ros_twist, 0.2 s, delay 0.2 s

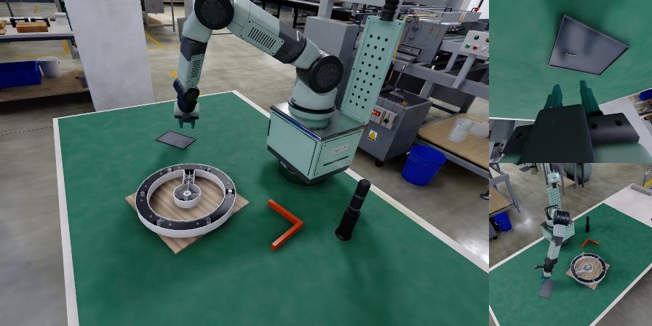R 310 -413 71, -13 -46 -88, 92 -40 7, 37. Camera 659 572 616, -45 -67 -58, -85 52 6

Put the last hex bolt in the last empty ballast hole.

twist: {linear: {x: 0.006, y: 0.017, z: -0.015}, angular: {x: -0.15, y: 0.06, z: 0.67}}
gripper: {position: 0.037}
